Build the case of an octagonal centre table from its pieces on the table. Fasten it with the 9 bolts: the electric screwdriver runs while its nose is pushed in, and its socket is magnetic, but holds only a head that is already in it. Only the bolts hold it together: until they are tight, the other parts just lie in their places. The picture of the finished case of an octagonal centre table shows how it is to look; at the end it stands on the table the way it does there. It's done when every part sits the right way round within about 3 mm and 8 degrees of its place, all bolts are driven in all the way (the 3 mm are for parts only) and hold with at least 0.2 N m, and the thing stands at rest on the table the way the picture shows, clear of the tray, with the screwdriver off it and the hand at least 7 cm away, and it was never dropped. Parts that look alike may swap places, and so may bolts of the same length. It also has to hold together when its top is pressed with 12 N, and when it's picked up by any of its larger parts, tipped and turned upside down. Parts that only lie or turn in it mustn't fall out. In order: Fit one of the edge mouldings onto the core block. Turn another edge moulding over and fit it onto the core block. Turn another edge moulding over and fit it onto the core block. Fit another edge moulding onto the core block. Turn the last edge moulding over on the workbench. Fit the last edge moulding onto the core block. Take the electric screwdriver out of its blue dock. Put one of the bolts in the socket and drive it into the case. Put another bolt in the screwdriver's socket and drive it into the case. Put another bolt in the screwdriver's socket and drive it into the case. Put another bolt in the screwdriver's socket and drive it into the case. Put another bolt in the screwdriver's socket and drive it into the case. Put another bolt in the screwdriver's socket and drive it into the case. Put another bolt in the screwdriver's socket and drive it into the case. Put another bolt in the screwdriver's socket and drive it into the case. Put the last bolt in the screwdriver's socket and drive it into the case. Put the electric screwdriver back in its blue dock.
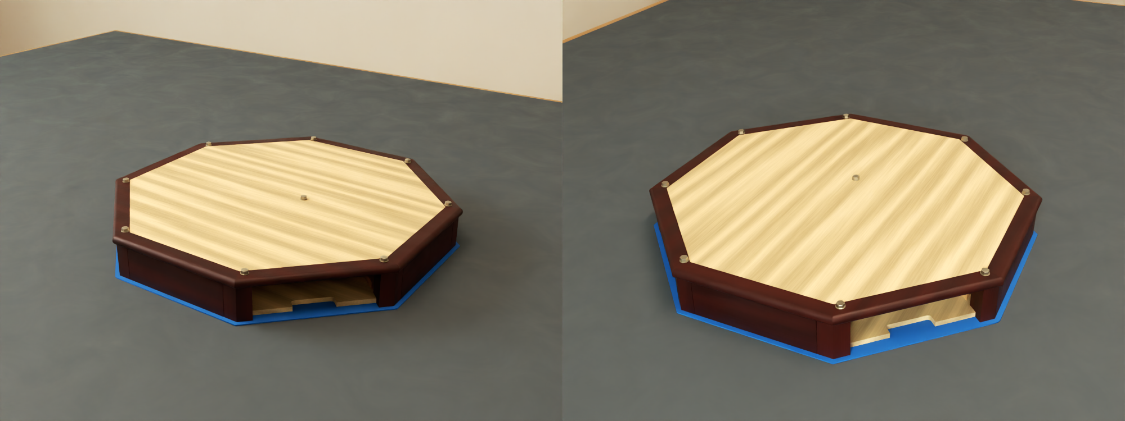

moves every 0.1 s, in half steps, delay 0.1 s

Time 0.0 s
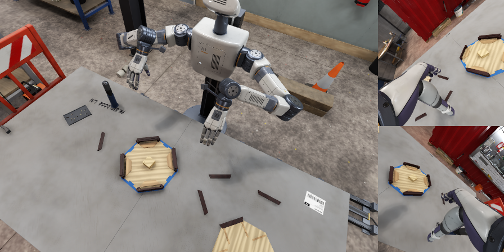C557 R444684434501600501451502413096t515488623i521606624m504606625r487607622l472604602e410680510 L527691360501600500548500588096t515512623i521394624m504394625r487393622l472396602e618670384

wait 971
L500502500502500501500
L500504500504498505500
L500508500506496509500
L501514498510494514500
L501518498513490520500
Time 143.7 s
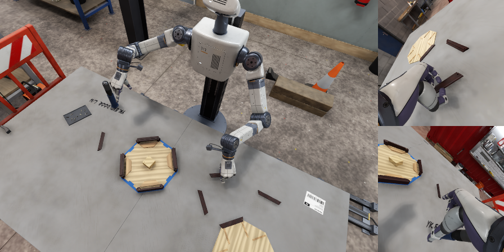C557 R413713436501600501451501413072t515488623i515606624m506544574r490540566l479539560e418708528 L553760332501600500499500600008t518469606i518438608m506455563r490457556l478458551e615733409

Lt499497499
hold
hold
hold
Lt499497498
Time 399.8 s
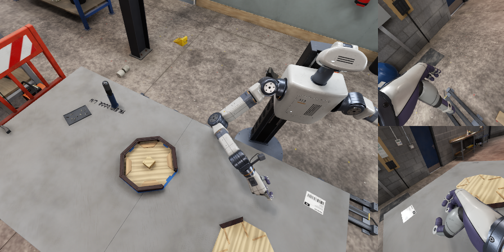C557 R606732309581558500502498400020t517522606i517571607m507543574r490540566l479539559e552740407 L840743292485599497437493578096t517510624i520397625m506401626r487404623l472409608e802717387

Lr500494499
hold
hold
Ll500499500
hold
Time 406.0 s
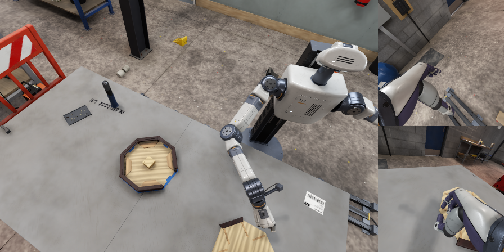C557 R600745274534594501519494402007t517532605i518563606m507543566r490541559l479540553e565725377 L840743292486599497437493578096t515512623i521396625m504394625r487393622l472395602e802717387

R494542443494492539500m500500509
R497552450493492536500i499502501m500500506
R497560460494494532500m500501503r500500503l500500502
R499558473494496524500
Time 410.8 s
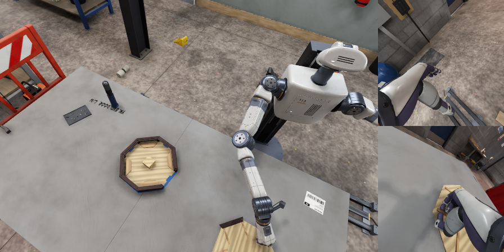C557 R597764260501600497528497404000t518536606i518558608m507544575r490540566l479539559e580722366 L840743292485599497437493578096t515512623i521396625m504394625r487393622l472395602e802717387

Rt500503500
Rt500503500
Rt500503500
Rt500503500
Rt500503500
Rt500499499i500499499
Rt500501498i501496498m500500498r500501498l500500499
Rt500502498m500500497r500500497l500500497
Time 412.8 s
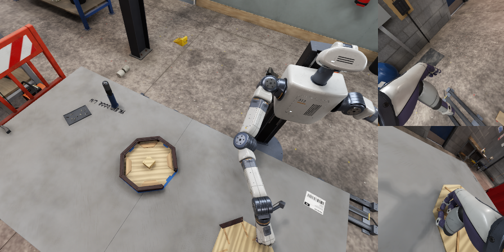C557 R597764260501600497528497404000t518540606i519558607m507545563r490542557l478542551e583725366 L840743292486599497437493578096t515512623i521397625m504394625r487394622l472396602e802717387

R504490508 L462486499494512506500t500484501m500513500r500511500
R510490518500496500500 L436478499490522508500t500487500i500507498m500513500r500511500l500506503
R515492532500494500500t501506497i501494497 L417470498486528510500t499486500i500509499m500512500r500511500l501510503
R524496547500490500500 L403468499485532512500t500486500i500513500m500512500r500511500l501511502
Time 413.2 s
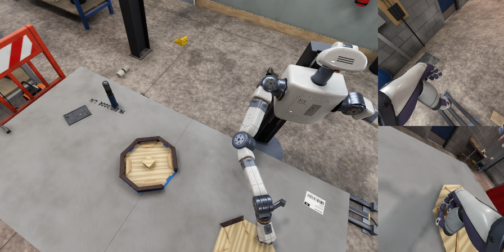C557 R599763263501600497529497404000t518540606i519558608m507545563r490543556l478542551e581726367 L830740291481598493446495584067t515492624i521409625m504411625r487409622l472405607e801720388

R532496557500488500500 L397466497484532513500t500489500i500514500m500512500r500511500l500511501
R535498566500488500500 L396472499484534513500t500498500i500512500m500510500r500512500l500512500
R537496572500488500500 L394478497482534512500t500499500i500505500m500505500r500505500l500506500
R537496575500488500500 L392490496482534512500t500502500i500499500m500499500r500505500l500506500e481536504
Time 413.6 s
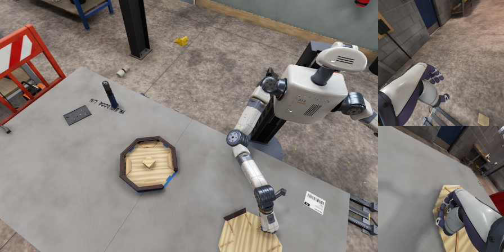C557 R605762274501600497536497407000t518540606i519558608m507545563r490543556l478542551e576733374 L809733291472595488466502594040t515481624i521426625m504426625r487424622l473422609e799728390

R538496573501488498500 L391498495484534513500t500496499i500501500m501500500
R538498573501488498500 L388502496484534513500t500492499i500504500m500502500l500502500
R539498571501488498500 L389500494483534515500
R540500574501488498500 L390500497483534515500t500494500i500504500m500503500
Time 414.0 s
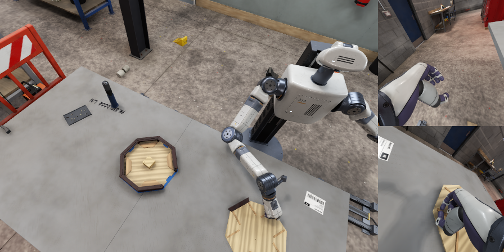C557 R612762289501600497544496410000t518540606i519558608m507545563r490543556l478542551e571739383 L787732290461591485488511599034t515476624i521428625m504427625r487426622l472425609e794735390

R540500574500490500500 L394502497484534513500t500504501i500499500m500501500
R540500574502492501500 L392502496484534513500
R540500574502492501500 L392500494482534512500
R538500573501492498500 L393502495482534512500
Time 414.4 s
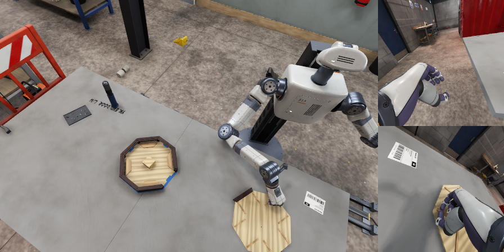C557 R620762303501600497549496413000t518540606i519558608m507545563r490543556l478542551e567744391 L764732290450585485509522597034t515478624i521428625m504428625r487427622l472425609e789742388

R535500574501492498500 L395502493484532513500
R532498571501492498500 L395502493484532513500
R532494564504492498500 L396500491484532513500
R520474542505494492500 L393502492482534512500
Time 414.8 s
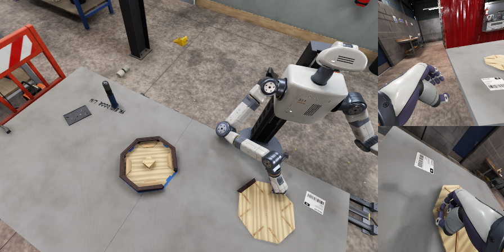C557 R627762318502600497554496416000t518540606i519558608m507545563r490543556l478542551e565747398 L743732289440579488528535589036t515478624i521428625m504428625r487427622l472425609e782748384

R505454518509498487500 L392502494482534512500
R493442500511500483500 L391502495484534513500
R487440494514500483500 L390502493484534513500
R484440492513500484500 L391502491482532512500
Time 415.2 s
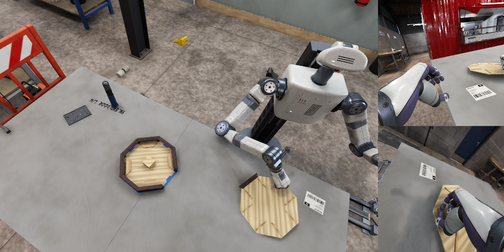C557 R628753322511599503555496416000t518540606i519558608m507545563r490543556l478542551e564746398 L721732288431573495544547576036t515478624i521428625m504428625r487427622l472425609e773752377

R484444492510500485500 L390502493482532512500
R487456491508500488500 L391502495484532513500
R491466492505500492500 L391504495484534513500
R496480495 L392502494484534513500
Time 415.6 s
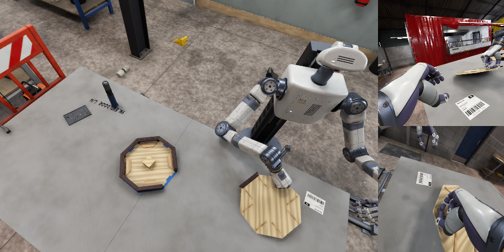C557 R626743320520597510555497416000t518540606i519558608m507545563r490543556l478542551e563742394 L698732288425566503555559559036t515478624i521428625m504428625r487427622l472425609e761755368

R498490499501500498500 L392500494482532512500
L395500493482532512500
L395500493482532512500
L393500492483532511500
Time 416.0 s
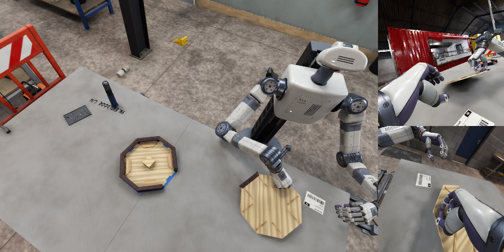C557 R625741320521597511555497416000t518540606i519558608m507545563r490543556l478542551e563741392 L677732287422561514561570537036t515478624i521428625m504428625r487427622l472425609e746755359

L392500494483532511500
R500500500 L400510496485530512500
L415522499486526510500
L448534499e476484482
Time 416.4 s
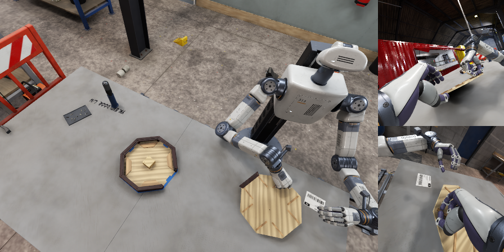C557 R625741320521597511555497416000t518540606i519557608m507545563r490543556l478542551e563741392 L657733287421556525561578516036t515478624i521428625m504428625r487427622l472425609e730750350

L479538498497506501500
L498528499500500500500
hold
hold
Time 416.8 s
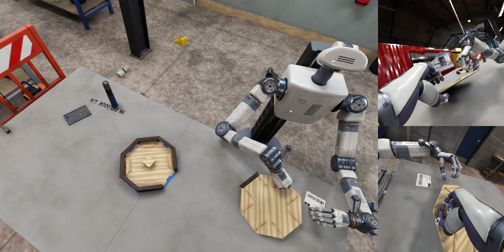C557 R626741320521597510555497416000t518540606i519557608m507545563r490543556l478542551e563741392 L652739287422556527560579511036t515478624i521428625m504428625r487427622l472425609e727748348

hold
L503500499
hold
hold
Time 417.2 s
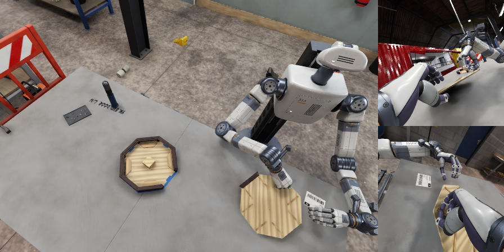C557 R626741320521597510555497416000t518540606i519558608m507545563r490543556l478542551e563741392 L652739287422556526560579512036t515478624i521428625m504428625r487427622l472425609e727749348

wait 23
L494502501
L481508504499500502500
L466516509
L453520513499500502500
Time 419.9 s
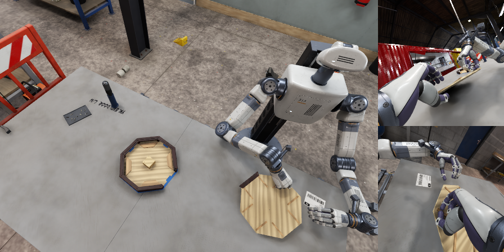C557 R626741320521597510555497416000t518540606i519558608m507545563r490543556l478542551e563741392 L651739287421556526560579511036t515478624i521428625m504428625r487427622l472425609e726749348

L448520514
L451516513
L460512510
L480506506
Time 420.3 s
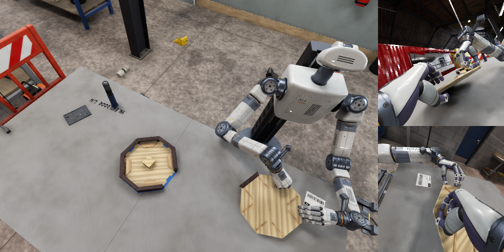C557 R625741320521597511555497416000t518540606i519557608m507545563r490543556l478542551e563741392 L641743289421555526559580511036t515478624i521428625m504428625r487427622l472425609e721751350

hold
hold
L500500500t500495500i500504500m500504500r500506500l500505500
hold
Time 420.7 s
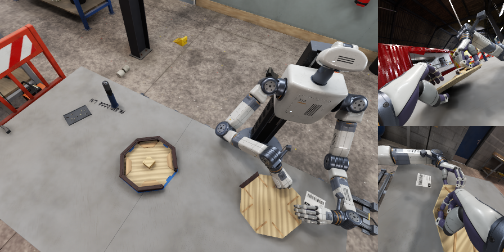C557 R626741320521597510555497416000t518540606i519558608m507545563r490543556l478542551e563741392 L639744290421555526559580511035t515478624i521428625m504428625r487427622l472425609e719751350

Lt500495500i500504500m500504500r500506500l500505500
Lt500495500i500504500m500504500r500506500l500505500
Lt500496500i500504500m500504500r500506500l500505500
Lt500496500i500504500m500504500r500506500l500505500
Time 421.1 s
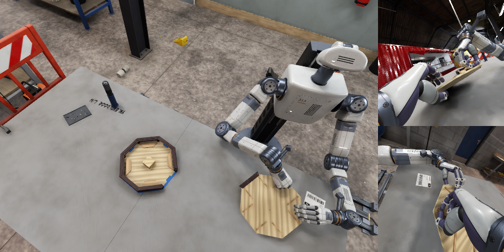C557 R626741320521597510555497416000t518540606i519558608m507545563r490543556l478542551e563741392 L638744290421555526559580511023t515472624i521434625m504434625r487435622l472433609e719751350

Lt500496500i500504500m500504500r500506500l500505500
Lt500496500i500504500m500504500r500506500l500505500
Lt500495500i500504500m500504500r500506500l500505500
Lt500495500i500504500m500504500r500506500l500505500
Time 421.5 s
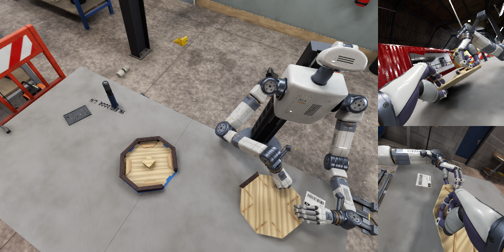C557 R625741320521597510555497416000t518540606i519558608m507545563r490543556l478542551e563741392 L638744290421555526559580511013t516467625i521439625m504439625r487443622l472439609e719751350

Lt499495500i501504500m500504500r500505499l500505500
R500500500 Lt499495500i501504500m500505500l501505500
Lt500500499i500505500m500505500r500501499l501504500
Lt500500499i500505500m500505500
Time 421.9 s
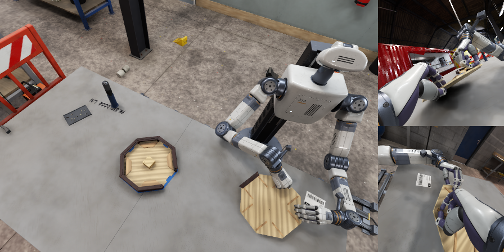C557 R626741320521597510555497416000t518540606i519558608m507545563r490543556l478542551e563741392 L638744290421555526559580511004t515463625i521444625m504444625r487447622l472445609e719751350

Li500505500m500499500
Lt501485496i499505498m500502499r501501499l500502500
Lt504468487i499512494m501506497r501503499
Lt506457476i498520489m501512494r501505498
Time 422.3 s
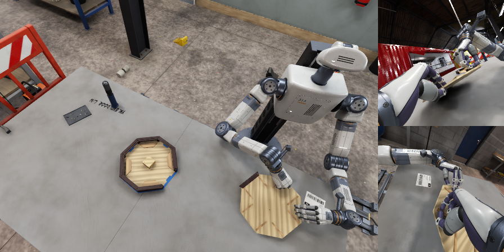C557 R626741320521597510555497416000t518540606i519557608m507545563r490543556l478542551e563741393 L638743290421555526559580511002t515462624i521446626m504445625r488447621l473448609e719751350

Lt506458475i498523488m501513493
Li497523488m501514493r501507497l500501500
Lm501514492
hold
